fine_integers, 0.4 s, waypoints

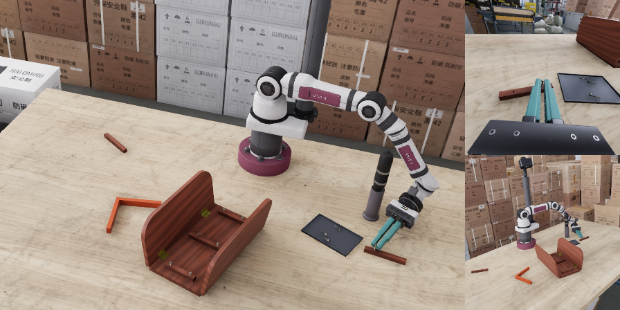R 306 383 31, 83 -45 -34, -47 -88 2, 6. Camera 1606 226 1195, -79 -16 -59, -25 97 7
30565,38291,3123,22874,-5501,16038,600

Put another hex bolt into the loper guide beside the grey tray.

30634,38297,3293,22885,-5515,16032,11
